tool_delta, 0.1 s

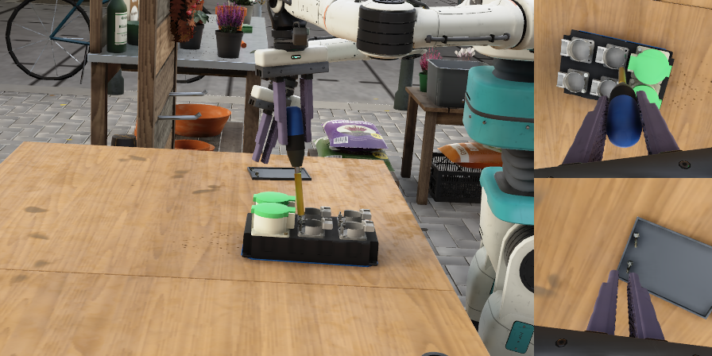R 17 550 2107, -23 97 -11, 90 25 35, 13. L 75 382 1633, 11 99 -4, -94 9 -32, 36. Base. Camera 1363, 2 27 96, 100 -6 0

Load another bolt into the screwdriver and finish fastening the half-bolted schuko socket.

R525506506492502513500 L500500499500500500490 B500500500
